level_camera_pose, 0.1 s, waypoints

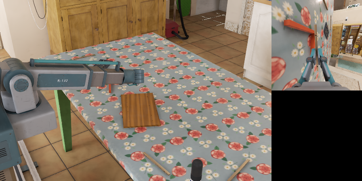R -92 846 1631, -39 44 81, -15 -90 42, 5. Base. Camera 914, -1 50 87, 100 2 0
R477712658461544581485410542005 B500500500

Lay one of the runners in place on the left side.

R481710643465560572483420558000
